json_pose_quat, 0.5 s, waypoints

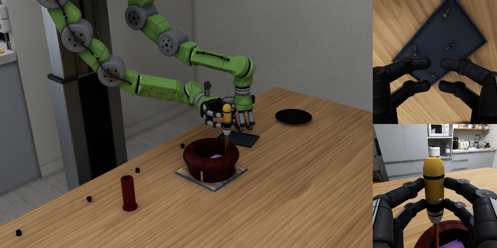R 601 60 206, 94 -34 -1, -34 -94 0, 22, tips 18 -20 145, 18 18 145, -18 19 145, -18 -19 145. L 491 291 44, 0 0 -100, -86 50 0, 11, tips 19 13 130, 18 -13 131, -18 -14 130, -18 13 130. Base. Camera 1526 -1045 883, -64 64 -43, 72 69 -4
{"right": {"position": [0.601, 0.060, 0.206], "rotation": [0.123, 0.699, -0.122, 0.693], "gripper": 0.022, "thumb": [0.018, -0.020, 0.145], "index": [0.018, 0.018, 0.145], "middle": [-0.018, 0.019, 0.145], "ring": [-0.018, -0.019, 0.145]}, "left": {"position": [0.491, 0.291, 0.044], "rotation": [0.001, -0.498, 0.867, -0.001], "gripper": 0.011, "thumb": [0.019, 0.013, 0.130], "index": [0.018, -0.013, 0.131], "middle": [-0.018, -0.014, 0.130], "ring": [-0.018, 0.013, 0.130]}, "base": [0.000, 0.000, 0.000]}

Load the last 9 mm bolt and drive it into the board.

{"right": {"position": [0.602, 0.060, 0.202], "gripper": 0.007, "thumb": [0.018, 0.007, 0.132], "index": [0.017, -0.022, 0.121], "middle": [-0.019, -0.021, 0.122], "ring": [-0.019, 0.022, 0.121]}, "left": {"thumb": [0.019, 0.013, 0.131], "middle": [-0.018, -0.013, 0.130]}}
